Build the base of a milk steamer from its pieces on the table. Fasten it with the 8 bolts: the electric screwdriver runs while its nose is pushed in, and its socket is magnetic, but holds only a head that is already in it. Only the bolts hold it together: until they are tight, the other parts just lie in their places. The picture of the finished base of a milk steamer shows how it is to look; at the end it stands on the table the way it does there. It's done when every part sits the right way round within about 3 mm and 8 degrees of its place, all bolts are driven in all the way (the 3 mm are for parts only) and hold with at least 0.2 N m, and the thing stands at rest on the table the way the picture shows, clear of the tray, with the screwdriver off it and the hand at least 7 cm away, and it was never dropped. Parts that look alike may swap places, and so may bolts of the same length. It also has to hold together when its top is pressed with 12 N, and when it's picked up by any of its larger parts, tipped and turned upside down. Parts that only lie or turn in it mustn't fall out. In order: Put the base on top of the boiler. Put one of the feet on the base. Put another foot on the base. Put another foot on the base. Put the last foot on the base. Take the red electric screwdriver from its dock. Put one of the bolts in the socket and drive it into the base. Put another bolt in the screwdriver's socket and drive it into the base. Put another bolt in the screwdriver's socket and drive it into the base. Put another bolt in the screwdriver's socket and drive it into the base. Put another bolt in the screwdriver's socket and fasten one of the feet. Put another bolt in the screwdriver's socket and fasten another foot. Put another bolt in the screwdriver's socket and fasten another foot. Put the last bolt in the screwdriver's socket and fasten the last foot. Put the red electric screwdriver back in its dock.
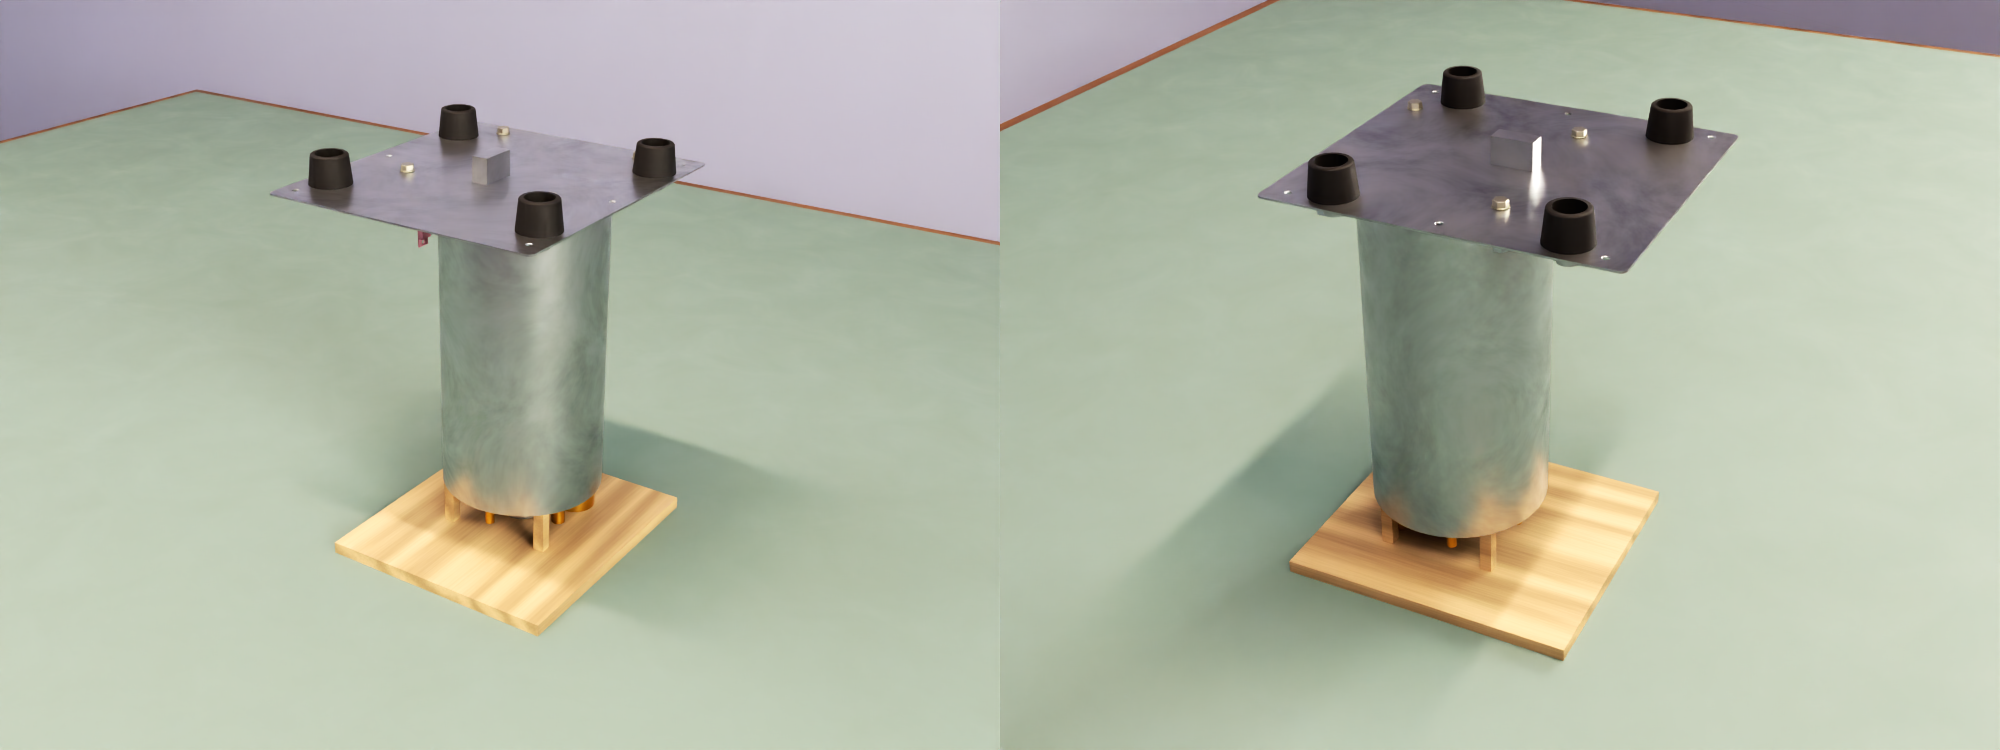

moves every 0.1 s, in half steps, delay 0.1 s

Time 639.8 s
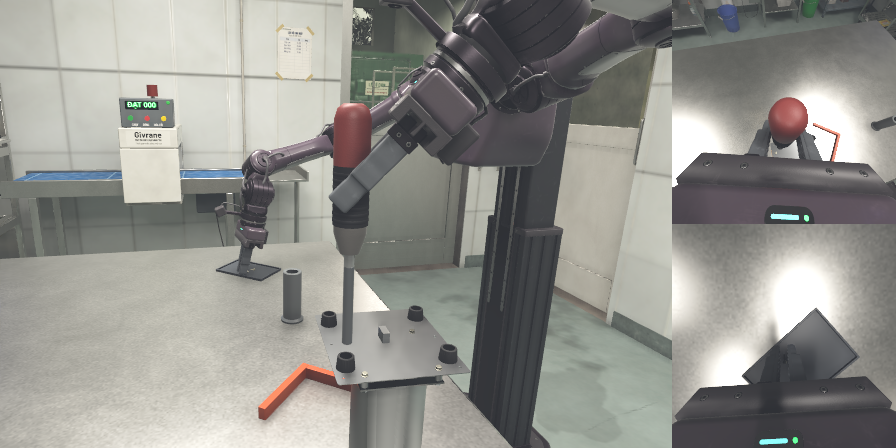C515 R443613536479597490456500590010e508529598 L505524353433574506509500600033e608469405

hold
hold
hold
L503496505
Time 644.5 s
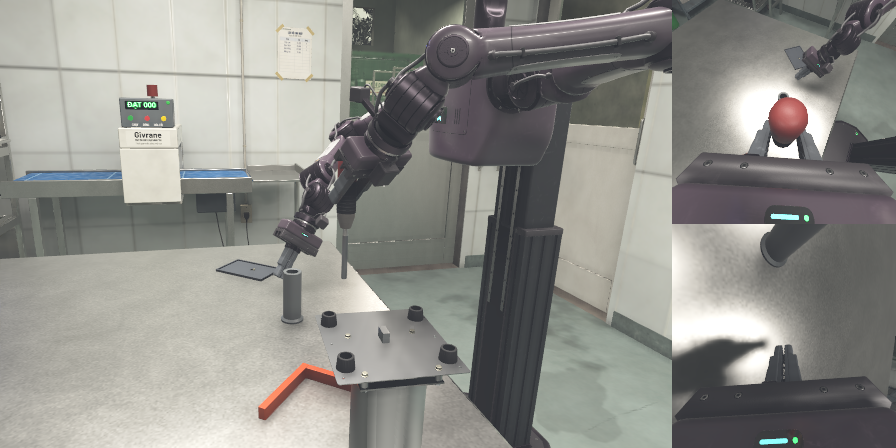C515 R472605510458580457430441460002e513528614 L508543446459573554580500560033e612476404

R540494464510452535500e486486488 L506536594500526502500
R540494464510454535500 L506532586501522502500
R542494465511454538500 L507528574502518500500
R544494465513456540500 L505516548500512500500
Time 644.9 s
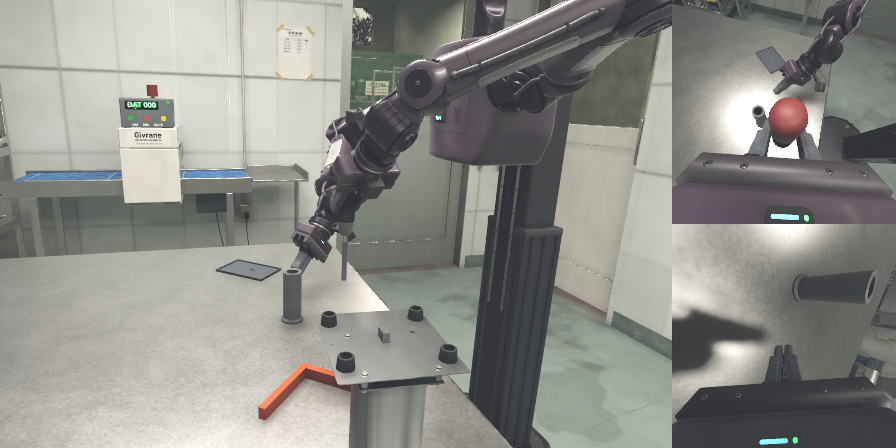C515 R480605502455572447466432435002e511526612 L509552466470573561589500545033e597466405

R544494465512458542500 L502504525
R542494465512458542500 L500498508
R542494463512460542500 L501498502500500502500
R542496463514462543500
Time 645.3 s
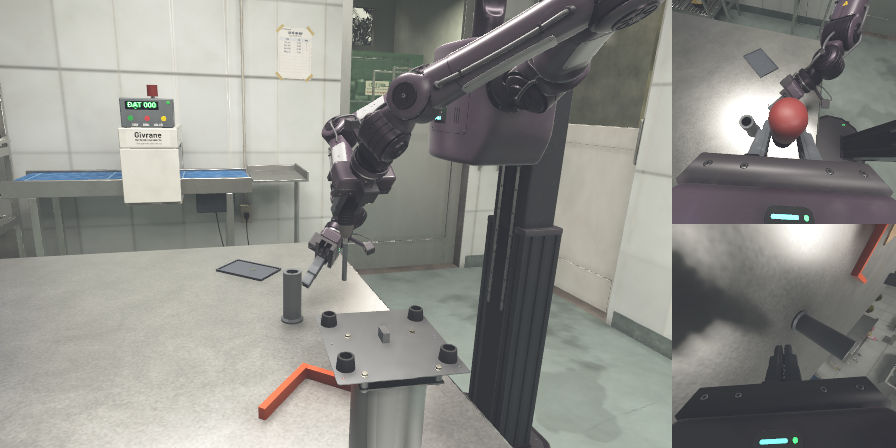C515 R489603494453564439511435424002e508525606 L509555473473573563592500540033e591464406

R542496465514464545500e484494440
R542496463515466547500 L500496500
R543494461517466549500e501516445
R546494462519468550500e516536459
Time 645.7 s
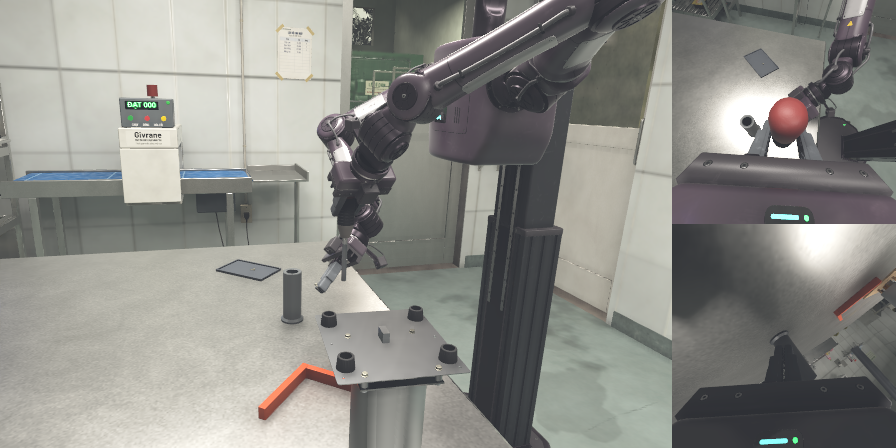C515 R498603485451554432551455427002e504524593 L509555473473573563592500540033e591464406

R550494463517472547500e525544465
R542490463516476543500e526542469
R531486464514480536500e518526467
R517484471508488525500
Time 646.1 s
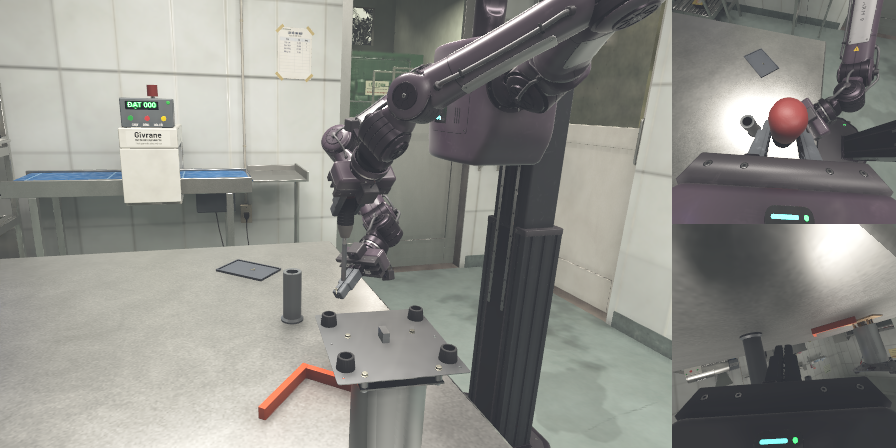C515 R508602476448546428577487437002e509532585 L509555473473573563592500540033e591464406

R505484481505494514500
R498486491
R500490498
R501494502
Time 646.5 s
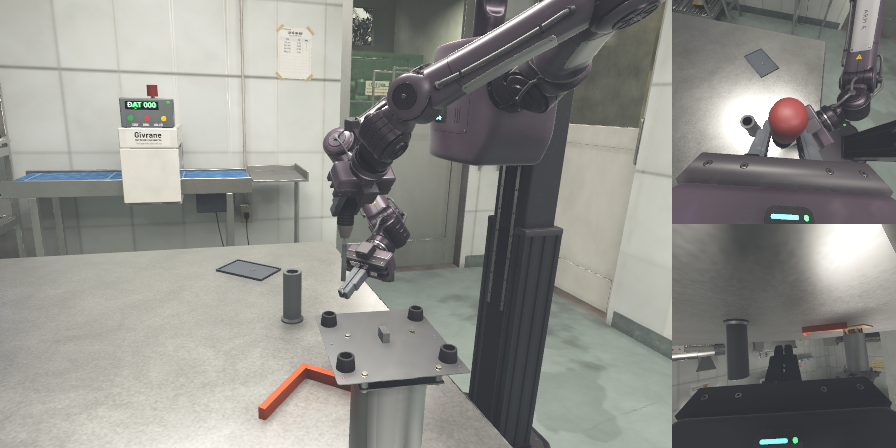C515 R510599471447543427581500441002e509532581 L509555473473573563592500540033e591464406

L503496503
hold
hold
hold
hold
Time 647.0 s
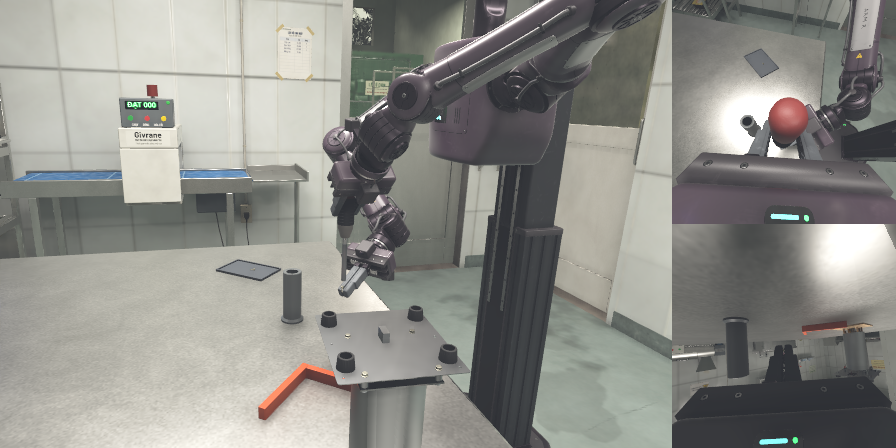C515 R509598471447543427581500441002e509532581 L509555473473573563592500540033e591464406

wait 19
R501496502
R501494502
R501492502
R503490503500500502500
R503488503
